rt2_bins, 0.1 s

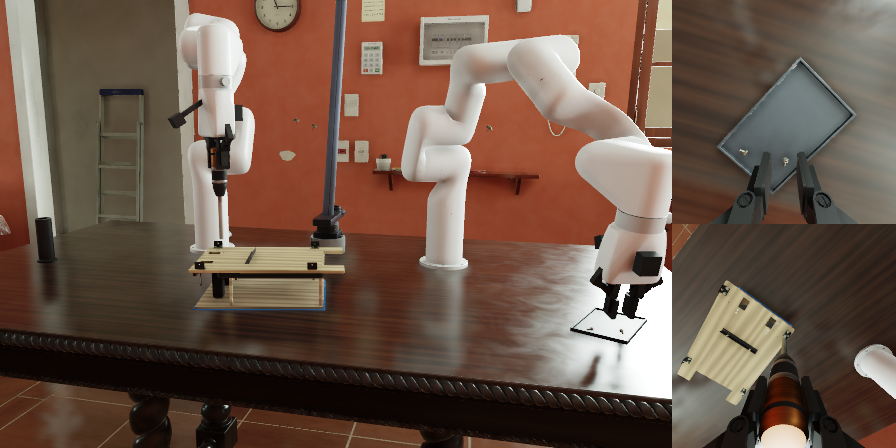R 348 -168 290, 1 1 -100, -65 -76 -1, 34. L 463 658 55, -17 -5 -99, -28 96 0, 26. Camera 1505 368 386, -96 -22 -19, -22 97 1

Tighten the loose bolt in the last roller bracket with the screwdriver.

0 128 127 128 128 128 141 187 128 128 128 128 128 128 181
